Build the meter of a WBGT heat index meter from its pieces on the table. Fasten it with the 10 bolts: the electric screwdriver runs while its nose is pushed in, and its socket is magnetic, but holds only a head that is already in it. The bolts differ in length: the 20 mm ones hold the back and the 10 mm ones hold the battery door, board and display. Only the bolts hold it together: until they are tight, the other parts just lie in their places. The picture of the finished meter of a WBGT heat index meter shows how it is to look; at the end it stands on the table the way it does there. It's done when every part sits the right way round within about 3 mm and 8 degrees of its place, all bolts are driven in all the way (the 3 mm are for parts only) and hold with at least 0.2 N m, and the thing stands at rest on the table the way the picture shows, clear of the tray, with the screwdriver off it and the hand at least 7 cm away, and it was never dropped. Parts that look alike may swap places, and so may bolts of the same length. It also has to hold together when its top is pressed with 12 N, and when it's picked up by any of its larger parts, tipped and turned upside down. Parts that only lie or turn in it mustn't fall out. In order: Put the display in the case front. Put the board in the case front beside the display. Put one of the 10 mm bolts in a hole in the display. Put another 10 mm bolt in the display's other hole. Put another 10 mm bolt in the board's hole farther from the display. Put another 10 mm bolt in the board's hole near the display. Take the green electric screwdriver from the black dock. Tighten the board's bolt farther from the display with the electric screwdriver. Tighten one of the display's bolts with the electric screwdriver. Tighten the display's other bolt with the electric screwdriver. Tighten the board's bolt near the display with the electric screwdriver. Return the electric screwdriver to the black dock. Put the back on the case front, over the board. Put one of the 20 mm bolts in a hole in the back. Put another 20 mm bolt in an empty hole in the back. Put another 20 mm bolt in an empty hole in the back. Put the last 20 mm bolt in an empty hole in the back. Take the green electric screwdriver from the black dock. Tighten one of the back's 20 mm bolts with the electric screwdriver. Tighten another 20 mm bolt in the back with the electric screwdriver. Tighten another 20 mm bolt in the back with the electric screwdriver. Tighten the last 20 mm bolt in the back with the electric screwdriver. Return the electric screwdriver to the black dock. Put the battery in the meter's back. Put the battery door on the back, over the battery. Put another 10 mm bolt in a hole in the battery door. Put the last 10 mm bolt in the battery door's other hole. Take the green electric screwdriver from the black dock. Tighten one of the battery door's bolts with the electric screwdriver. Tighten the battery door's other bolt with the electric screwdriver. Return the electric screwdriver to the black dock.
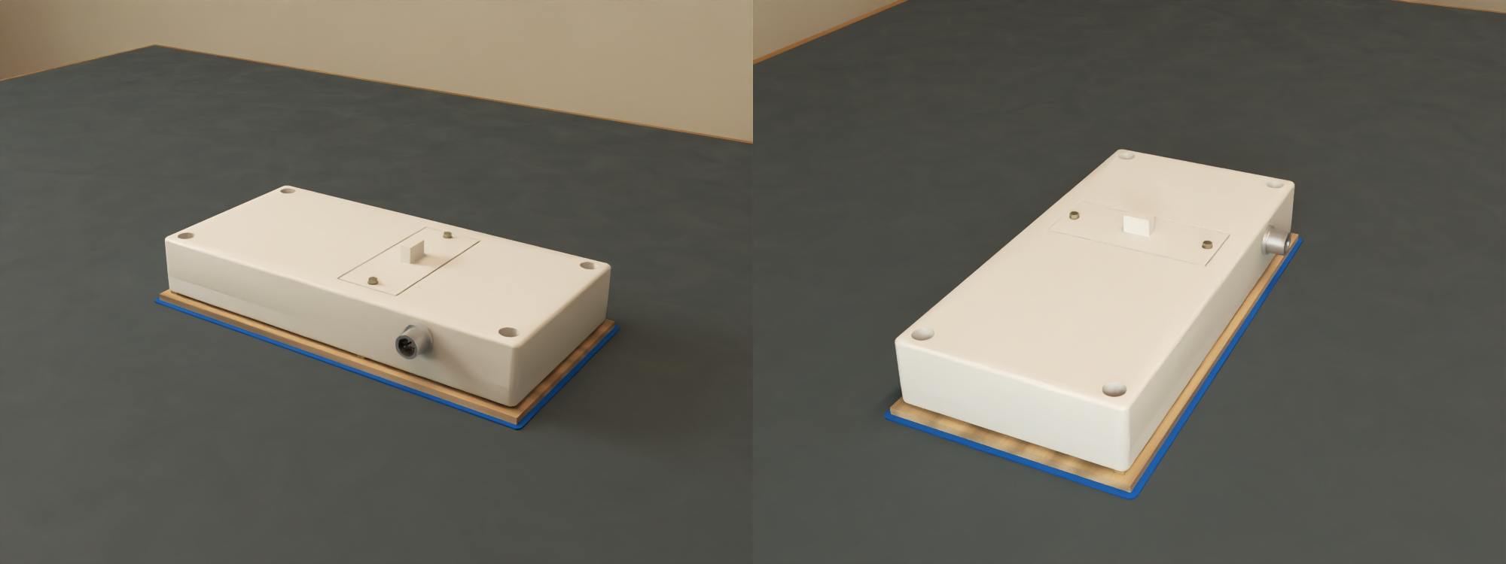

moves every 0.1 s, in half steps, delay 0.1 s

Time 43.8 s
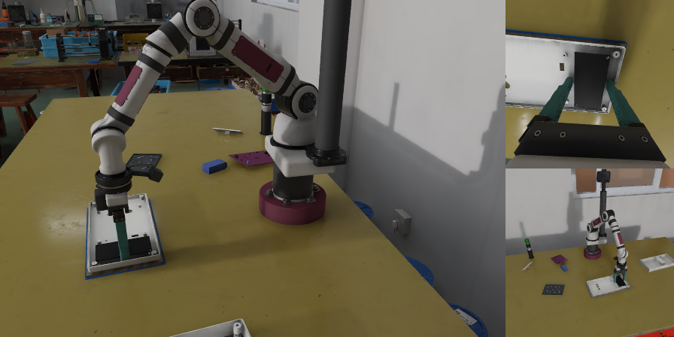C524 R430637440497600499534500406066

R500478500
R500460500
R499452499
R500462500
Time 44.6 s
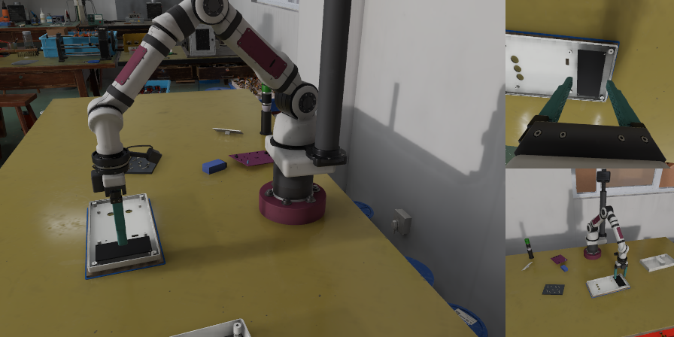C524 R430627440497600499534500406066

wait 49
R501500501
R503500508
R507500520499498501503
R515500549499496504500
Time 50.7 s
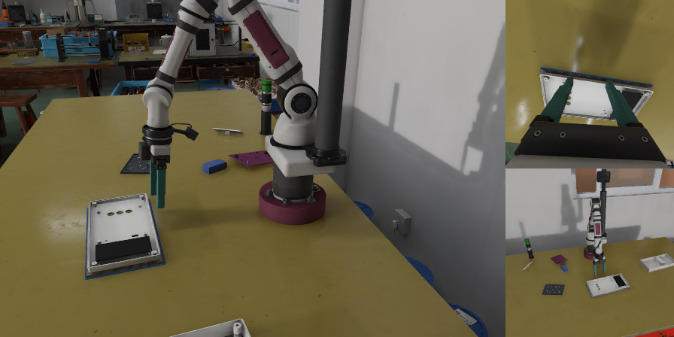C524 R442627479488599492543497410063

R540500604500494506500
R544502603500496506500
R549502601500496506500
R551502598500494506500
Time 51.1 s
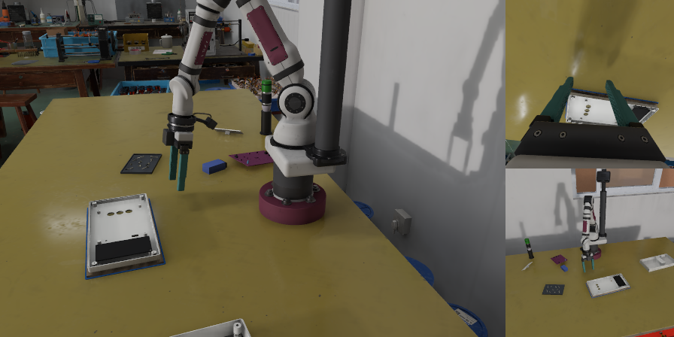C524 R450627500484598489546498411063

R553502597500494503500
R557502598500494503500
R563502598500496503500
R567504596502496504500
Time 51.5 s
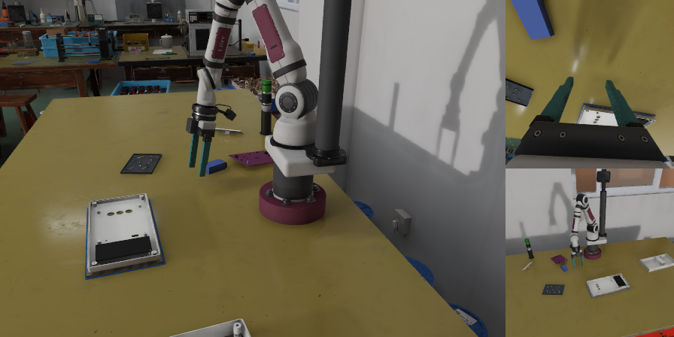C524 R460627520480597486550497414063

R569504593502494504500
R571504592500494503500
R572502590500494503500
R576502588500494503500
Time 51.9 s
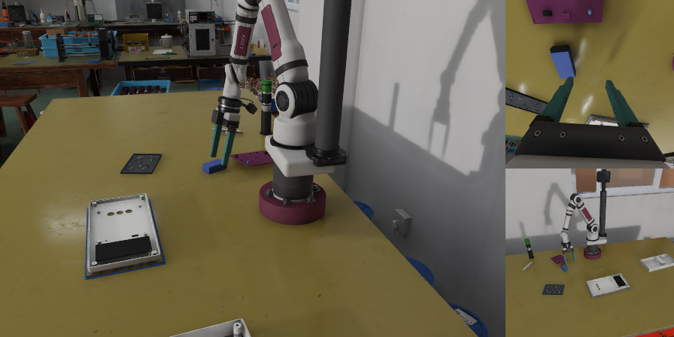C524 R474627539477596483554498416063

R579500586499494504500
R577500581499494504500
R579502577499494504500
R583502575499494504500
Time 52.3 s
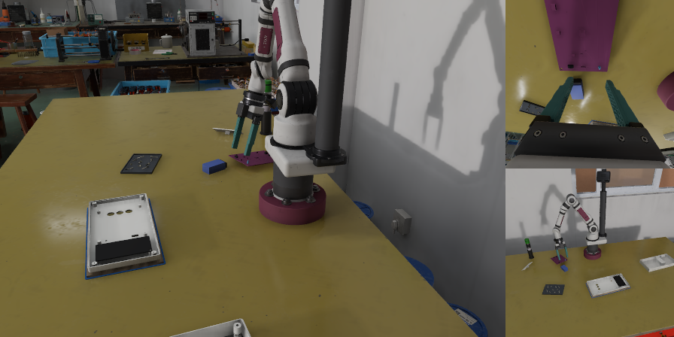C524 R490627556473594480557499418063

R584502571499494504500
R578502569499492504500
R567504563497494503500
R546502545499496501500
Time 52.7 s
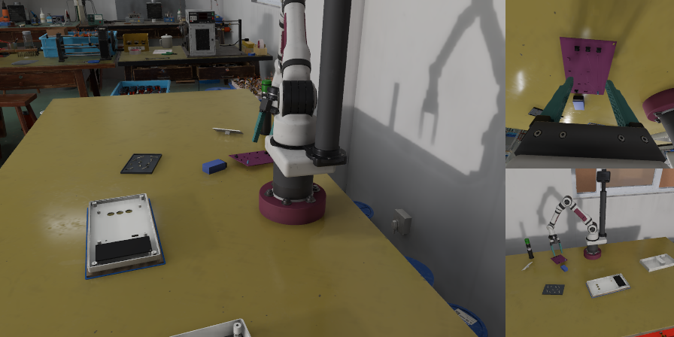C524 R506627570469592477561500421063

R525502526
R512500511501498499500
hold
hold
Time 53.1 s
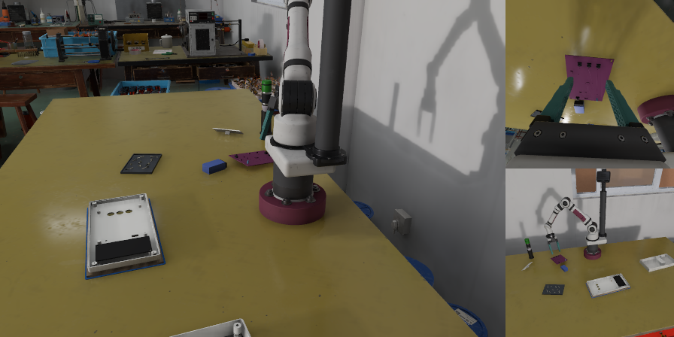C524 R511627575469592476563500422063

hold
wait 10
R499504501
R500518503
R503532506
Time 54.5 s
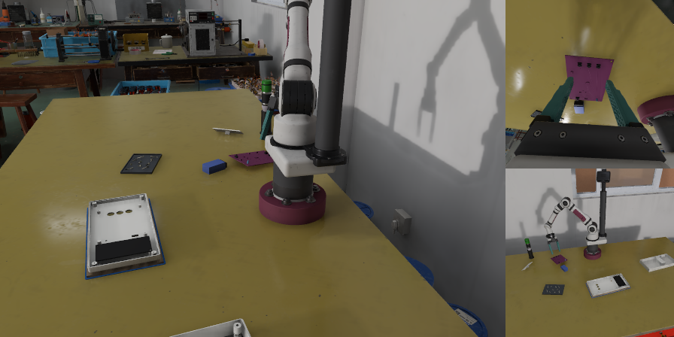C524 R511628575470592476563500422063

R502544507
R502548507
R502538504
R500522503
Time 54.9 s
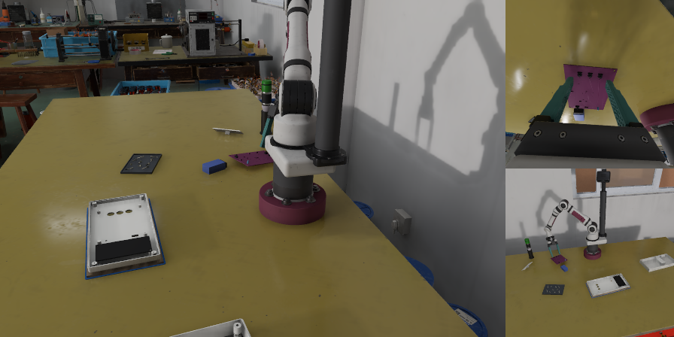C524 R511636576470592475563500422063

R501508501
hold
hold
R500500500500500500460
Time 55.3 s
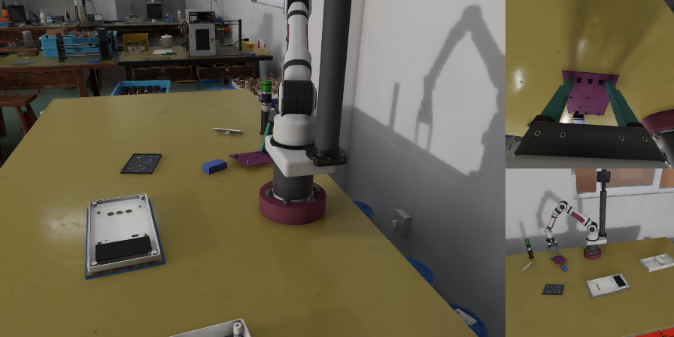C524 R511639577470592476563500422063

R500500500500500500460
R500500500500500500460
R500500500500500500460
R500500500500500500490
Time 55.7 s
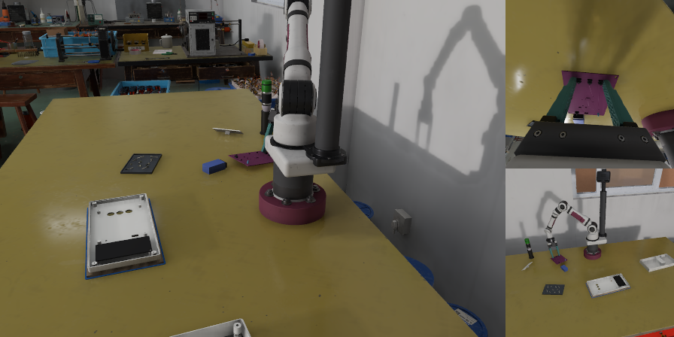C524 R511639577470592476563500422052

R500500500500500500490
R500500500500500500490
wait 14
R500496500
R499486499
R497476500501500499500
R494466500504498496500
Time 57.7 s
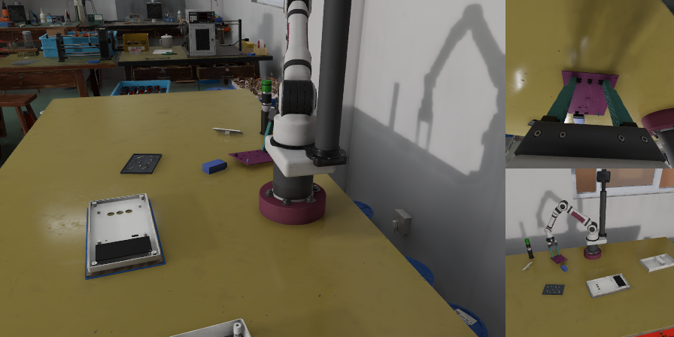C524 R511637576470592476562500422052

R486456503509496487500
R473442508519492476500
R464434513527490465500
R457434515531490460500
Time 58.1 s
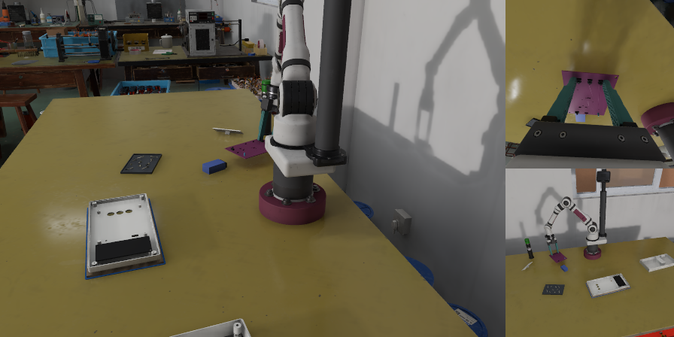C524 R508627578483597485565500424052

R454442518534490460500
R454454518534490460500
R453464516534490463500
R453472516536490463500
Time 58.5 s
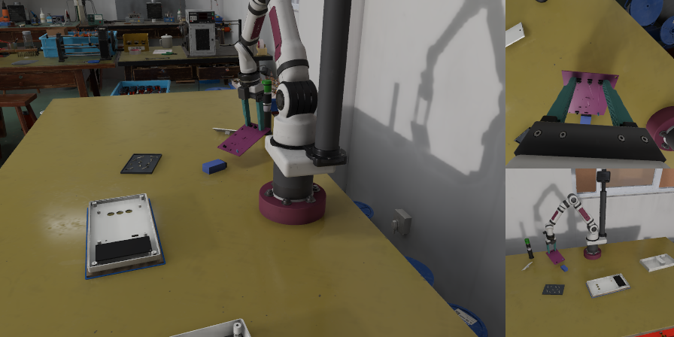C524 R499615582513599509571498429052

R451474515539490463500
R448474515541490461500
R443470515545488460500
R440468516548486460500
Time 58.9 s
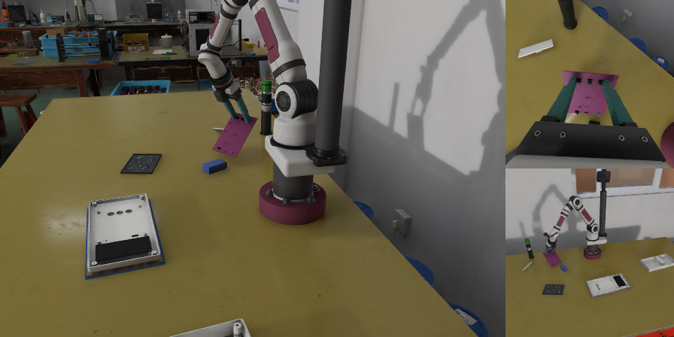C524 R489609586537585538575497434052

R438470514549486461500
R437472516549488461500
R434480513551488462500
R432496509551488462500
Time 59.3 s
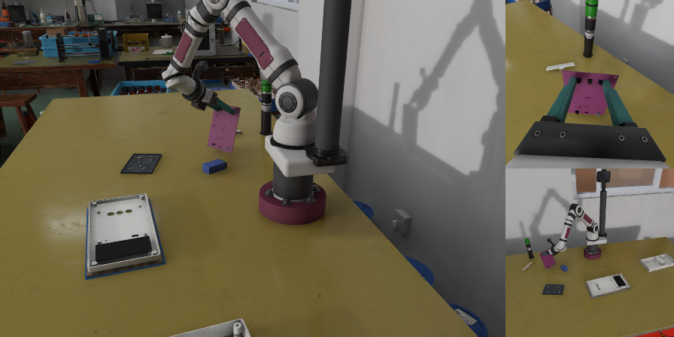C524 R475602589552554566580497440052

R434512505549488464500
R439524501545488468500
R452528499537490474500
R472526498525492485500
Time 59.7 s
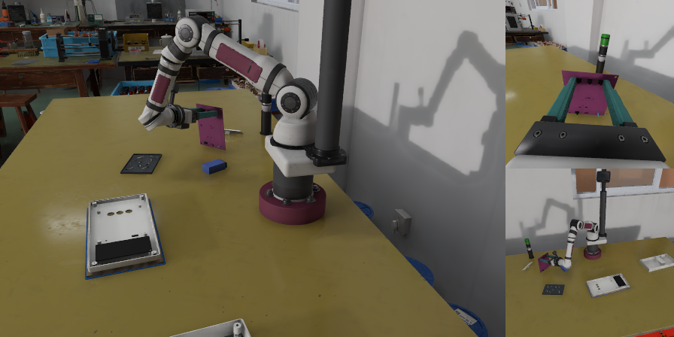C524 R461603590554516583584497446052

R489520501512496492500
R497516500
R500512500
hold
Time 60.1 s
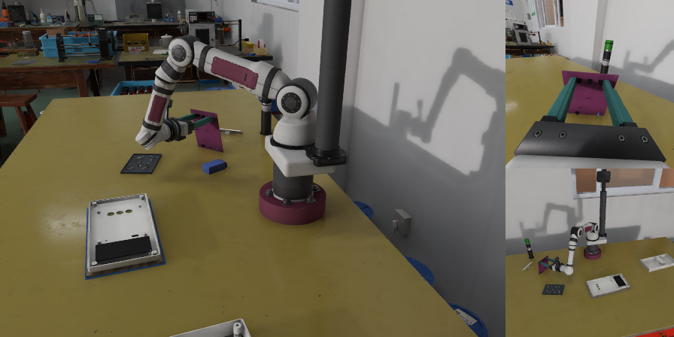C524 R458606589552505585585498448052

hold
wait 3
R503506503497500500514
R503506503497500500506
hold
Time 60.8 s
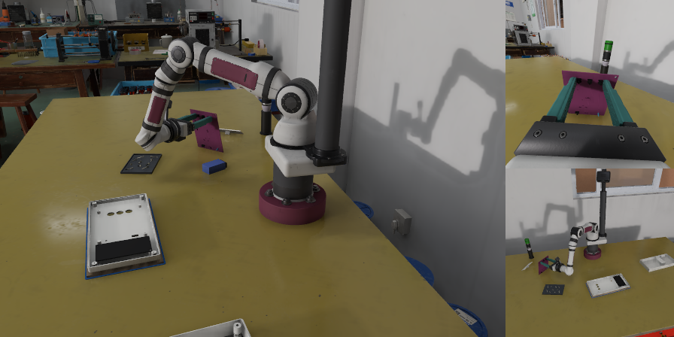C524 R458606589552505585585498448054

hold
hold
R498500496
R495502490
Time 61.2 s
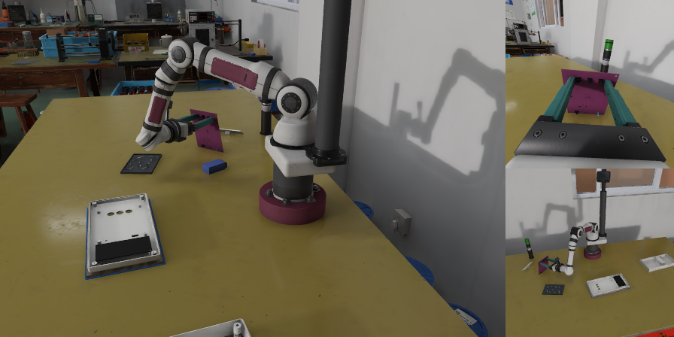C524 R459607589552506585585497448058

R489506479497500500500
R482510470494500503500
R477516463493500505500
R474520460492500506500
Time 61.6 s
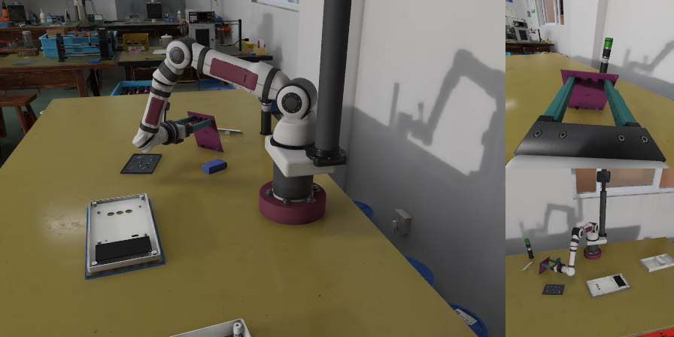C524 R456608585552508585585497448058

R475526459489500506500
R476530462488500508500
R477532463486502509500
R477534466486502509500
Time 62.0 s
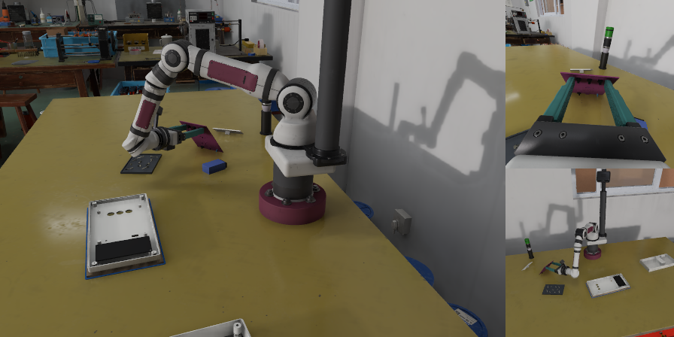C524 R451613577552516584585497448058

R480538468485500508500
R482540470485498508500
R485542472488500508500
R485544475492500506500
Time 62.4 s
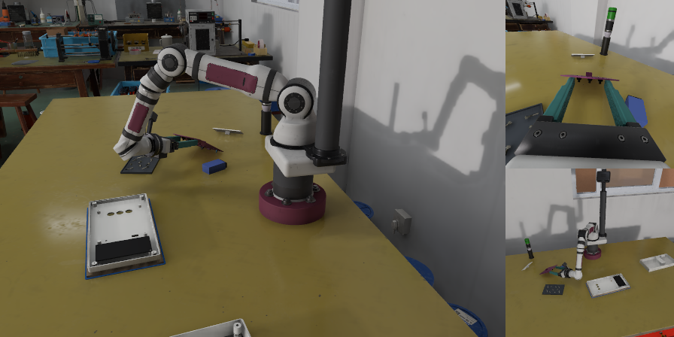C524 R447622570551527582586497448058

R488546478493500505500
R489546482
R491540486
R494530489
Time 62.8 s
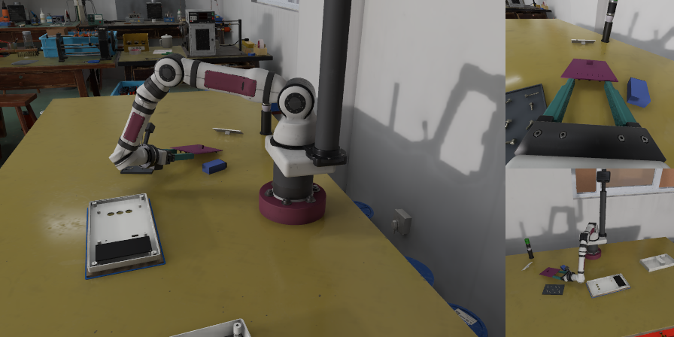C524 R444631565550532580585497448058

R491518486
R488508484
R491504483
R494500489
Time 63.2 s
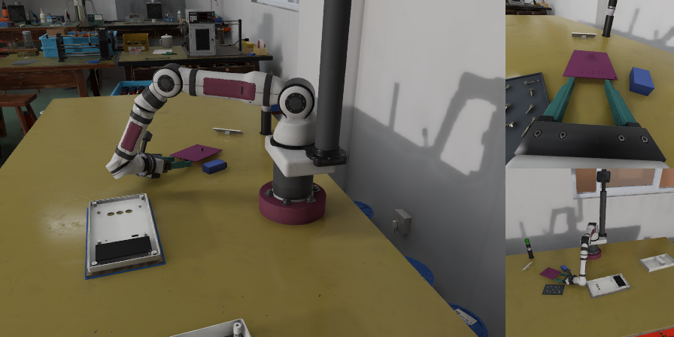C524 R442635562550532580586497448058

R497500494
hold
hold
hold
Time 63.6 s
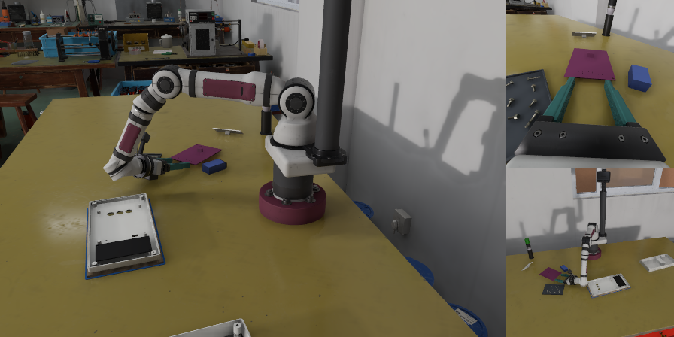C524 R441636561550532580586497448058

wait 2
R500498500
R499494501
R499490501500502500503
R500484500499504504500
R503478500498510511490
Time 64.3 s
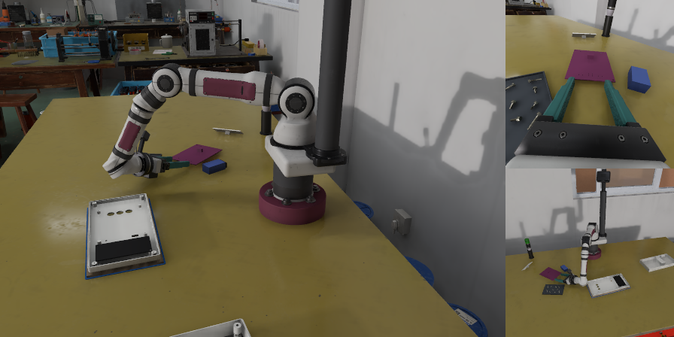C524 R441634561550533580585497448058

R504468501495524523500
R506458505492538536475
R508450512488546546500
R511450518488552552488
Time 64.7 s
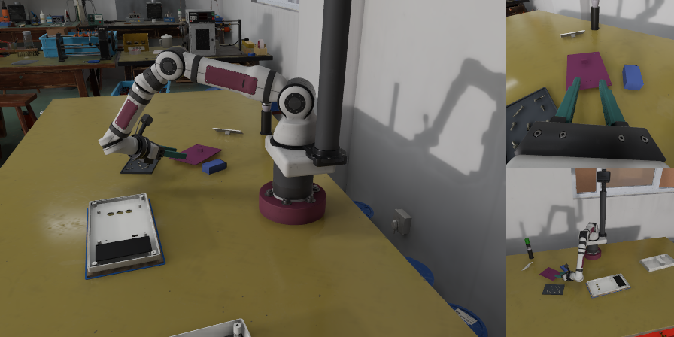C524 R443627562557547568573510432036

R515454525487554553500
R518460530487554553497
R521468536488554554500
R523478537488554554500
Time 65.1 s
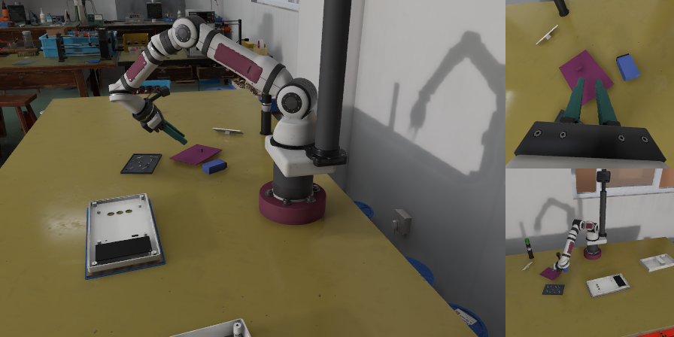C524 R447618567554574540535524409021

R526490540486556554500
R529504540486556554500
R527516541487554553500
R525526541488552552500
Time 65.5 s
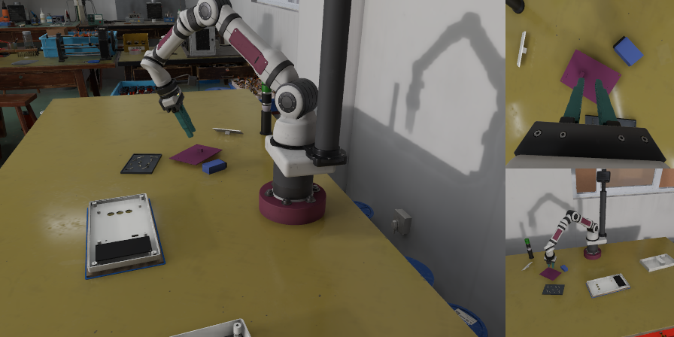C524 R453618573534592517493520402021

R519532536488548549500
R514532529492542541500
R507522520494526527500
R503512511498514514500
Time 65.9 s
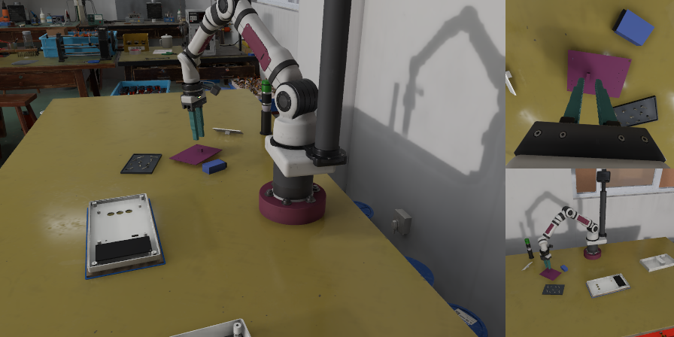C524 R457626581501600501453502412021

hold
hold
hold
hold
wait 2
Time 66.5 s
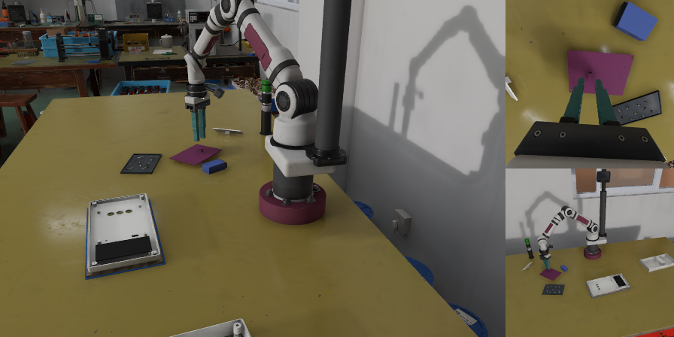C524 R457626581498600501450500413021

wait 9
R500502500
R500514500
R499528501500498500500
R499538501
R500544500500498500500
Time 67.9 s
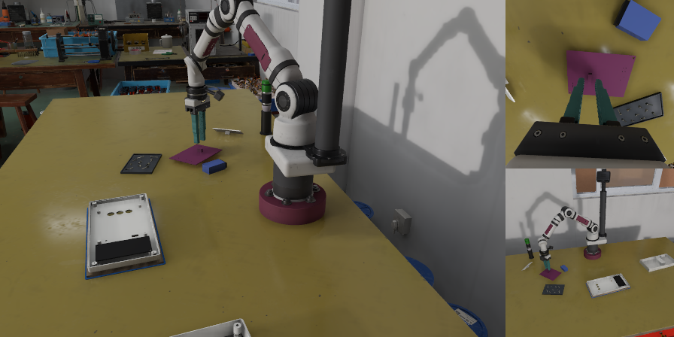C524 R457629581498600501451500413021

R499536499
R499524499
R499512499
hold
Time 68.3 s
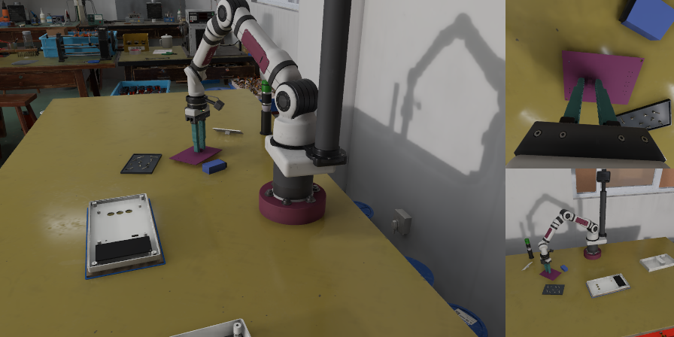C524 R457637581498600501452499412021

R500500500
R500500500499498501479
hold
R500500500500500500500
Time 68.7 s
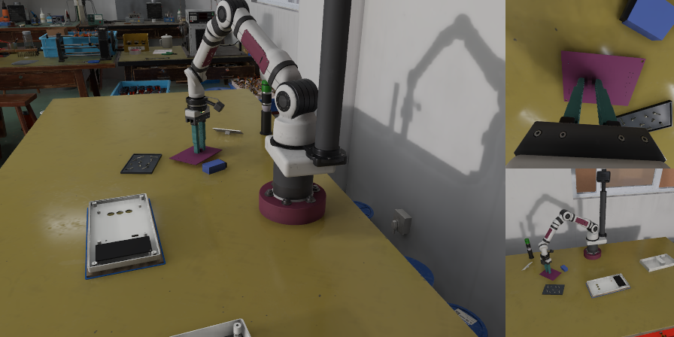C524 R457637581497600500452499412021

hold
hold
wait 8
R500498500
R501490501
